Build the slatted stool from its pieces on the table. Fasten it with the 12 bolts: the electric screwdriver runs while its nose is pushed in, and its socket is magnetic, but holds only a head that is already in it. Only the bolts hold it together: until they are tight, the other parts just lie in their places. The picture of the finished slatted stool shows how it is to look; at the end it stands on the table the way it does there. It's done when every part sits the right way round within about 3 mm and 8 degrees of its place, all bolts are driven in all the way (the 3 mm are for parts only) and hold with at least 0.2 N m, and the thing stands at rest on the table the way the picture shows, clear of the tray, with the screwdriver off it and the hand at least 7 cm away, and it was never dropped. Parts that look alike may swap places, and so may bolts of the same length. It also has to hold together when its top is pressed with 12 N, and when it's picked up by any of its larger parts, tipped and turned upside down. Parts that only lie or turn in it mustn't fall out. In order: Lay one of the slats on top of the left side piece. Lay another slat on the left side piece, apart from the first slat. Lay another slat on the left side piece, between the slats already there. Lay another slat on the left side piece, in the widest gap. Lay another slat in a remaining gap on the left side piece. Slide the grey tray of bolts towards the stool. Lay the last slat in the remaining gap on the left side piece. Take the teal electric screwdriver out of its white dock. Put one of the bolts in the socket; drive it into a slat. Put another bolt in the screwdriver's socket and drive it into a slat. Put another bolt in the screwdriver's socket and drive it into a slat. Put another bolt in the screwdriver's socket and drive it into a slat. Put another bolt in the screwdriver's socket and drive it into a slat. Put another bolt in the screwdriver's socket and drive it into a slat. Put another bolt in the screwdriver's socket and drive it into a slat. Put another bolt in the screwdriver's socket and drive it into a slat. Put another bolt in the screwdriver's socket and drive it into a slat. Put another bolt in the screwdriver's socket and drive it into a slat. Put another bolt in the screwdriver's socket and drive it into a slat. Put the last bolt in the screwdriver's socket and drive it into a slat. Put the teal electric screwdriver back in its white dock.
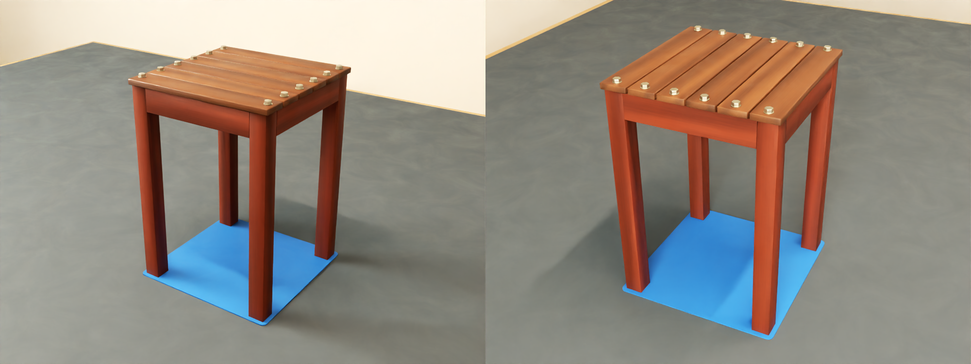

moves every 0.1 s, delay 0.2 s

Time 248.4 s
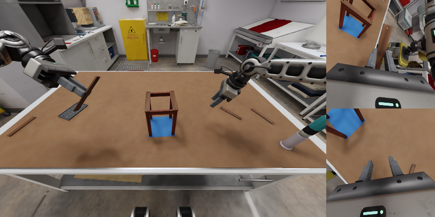C544 R569594356470593522544493589045e614524280 L439555323578557475509450414022e380522267 E500544

R547518504502510506504e511511486
R547518505502510506500
R547519506502510505500
R547521505502510505497
R546520506502510506500
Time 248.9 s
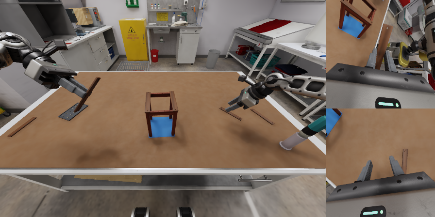C544 R594604357465588532561495579049e619532271 L438555321578557475509450414022e379521265 E500544

R544520506502510506500
R542518505503510505500
R536514504502508504500
R529510504501506503500
R516506503501504502500
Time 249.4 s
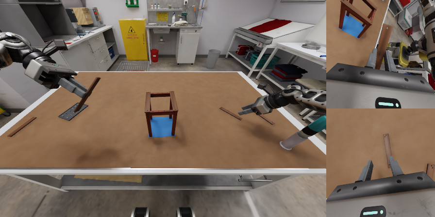C544 R618614362463583542574499567046e618543274 L439556323578557475509450414022e380523267 E500544

R506503501
hold
R500500500
hold
hold
hold
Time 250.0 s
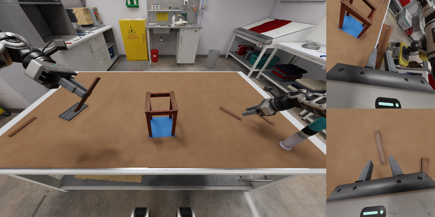C544 R622616362463582544576500565046e616545276 L439556323578557475509450414022e380523267 E500544

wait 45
L501500500
L503501501499498501500
L507502502499497503500
L512503505499494505500
L518505507498491507500
L523506509496488510500
L526507511496486511500
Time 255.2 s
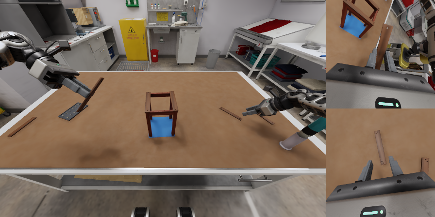C544 R622616362463582544576500565046e616545276 L443557325577561479517449415022e380522267 E500544

L526507512496486511500
L526506512496486511500
L526506512496486512500
L525508512496485512500
L526508512496485512500e519480517
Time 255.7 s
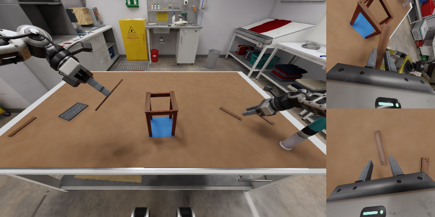C544 R622616362463582544576500565046e616545276 L456560331566575492548450428022e385516273 E500544

L527507511496486511500
L527507511497486512500
L525507511496485512500
L526506510496485511500
L526506510496486511500
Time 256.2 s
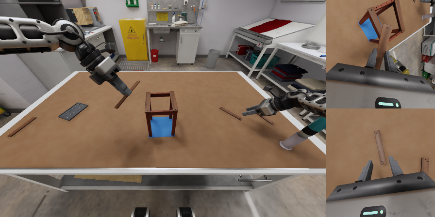C544 R622616362463582544576500565046e616545276 L472565338546589502577461450022e398505284 E500544

L527506510496486512500
L527506510496485512500e546482516
L526507509496485512500
L526507509497486511500
L525507510497486511500
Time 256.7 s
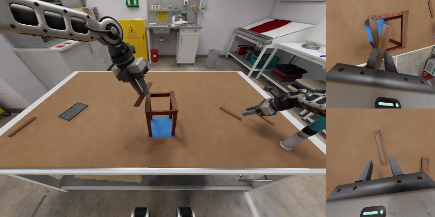C544 R622616362463582544576500565046e617545276 L485568342527596504593475473022e421496293 E500544

L524508510496486511500
L523508509496487511500
L520507508497489509500
L515507505498492507500e527512507
L510508503499495504500
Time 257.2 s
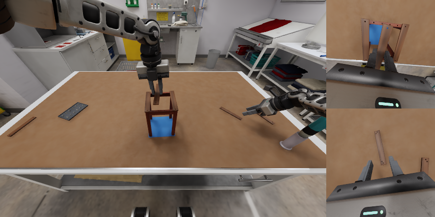C544 R622616362463582544576500565046e617545276 L499572348505600501600495501022e446498299 E500544

L505509501500497502500
L502509501500499501500
L501508500
L500506500
hold
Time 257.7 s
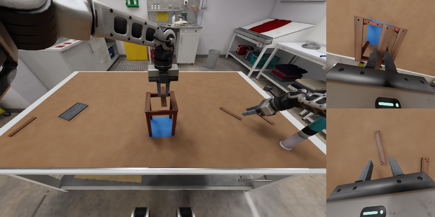C544 R622616362463582544576500565046e616545276 L502576349500600500600500506022e451502301 E500544

L500501500
hold
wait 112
L500505500
L500513500
L500517500499499500500
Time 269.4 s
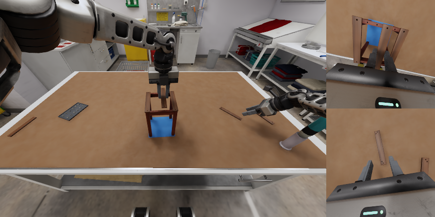C544 R622616362463582544576500565046e616545276 L502578349500600500600500506022e451503301 E500544

L500511500e498509503
hold
hold
hold
hold
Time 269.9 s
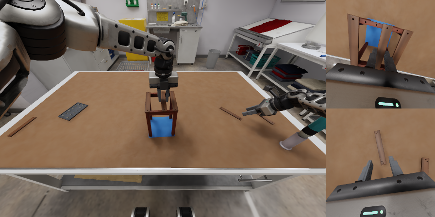C544 R622616362463582544576500565046e617545276 L502583349500600499600500507022e451506303 E500544

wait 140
L500500500500500500505
hold
hold
R500498500 L500499500
R501496500 L500498500
R501492500 L500496500
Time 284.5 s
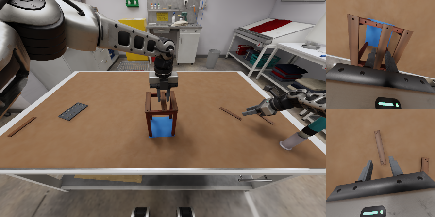C544 R622616362463582544576500565046e617545276 L502583349500600499600500507027e451506303 E500544

R500488501 L500493500
R499485501 L500489500
R499486500 L500487500
R500490500 L500484500
L500480500
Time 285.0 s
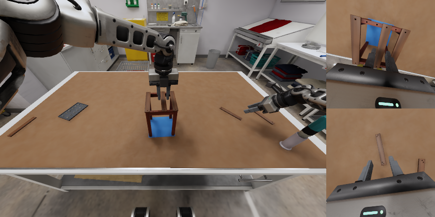C544 R622609363463582544576500565046e618541274 L502578349500600500600500507027e450504302 E500544

L500478501
L500479501
L500485500
hold
L500499500
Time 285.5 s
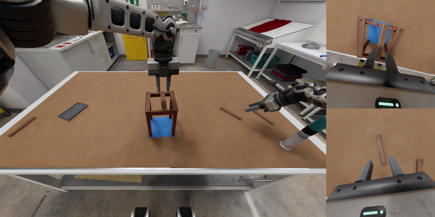C544 R622608363463582544576500565046e619541274 L502568349500600500600500507027e450500300 E500544

hold
hold
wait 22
R499500501 B500500504
R494500505500499500500 L495500500500499500500 B500500513
R485499512500497500500 L487500500500497500500 B500500527
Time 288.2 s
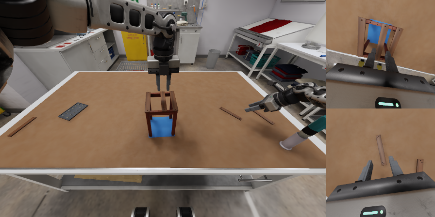C544 R621609363463582544576500565046e618541275 L501568349500600499600500507027e450500300 E500544

R476499518500495500500 L479500500500495500500 B500500540
R471500522500494500500 L475500500500495500500 B500500552
R471500521500494500500 L475500499500495500500 B500500561
R474500519500495499500 L478500498500495500500 B500500569
R479500515500496499500 L482500498500496500500 B500500573
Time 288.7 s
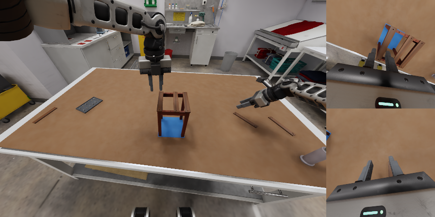C545 R594609380455582536563500578046e605544289 L478569346500600500597500524027e436498294 E500544

R483500511 L486500498500497500500 B500500576
R490500507500499500500 L491500498500498500500 B500500576
L496500499 B500500573
R502500499 L501500500 B500500568
R508500494500501500500 L507500501500501500500 B500500560
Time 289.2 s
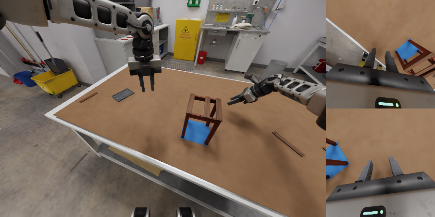C544 R593607384456582536563500578046e599543297 L477567348501600500597499525027e431495295 E500544

R515500490500503500500 L513500501500503500500 B500500551
R521500487501504500500 L517500501500504500500 B500500539
R525500483501505500500e520493482 L521500501500505500500 B500500526
R529500479500505500500 L525499502500505500500 B500500513
R530500478500505500500 L526500501500506500500
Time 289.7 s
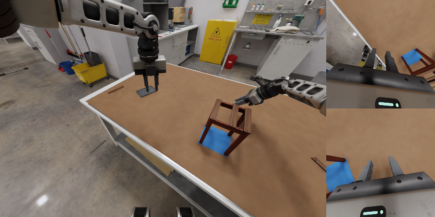C544 R603606374458582539568500573046e607540286 L485566346501600500598499518027e437495295 E500544

R525501480500505501500 L522501500500505500500
R516500486500504501500 L515500500500503500500
R508500493 L507500500
R503500497 L503500501500501500500
hold
